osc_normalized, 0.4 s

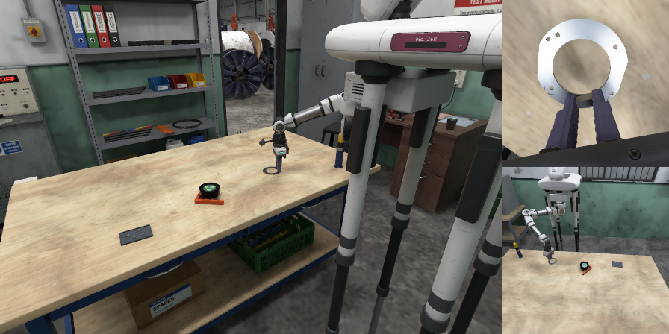R 699 -50 70, 0 0 -100, 88 -47 0, 17. Base. Camera -299 784 678, 75 -50 -42, -56 -83 -2

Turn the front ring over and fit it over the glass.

[0.045, 0.534, 0.206, -0.002, -0.003, -0.100, 0.99, 0.000, 0.000, 0.000]
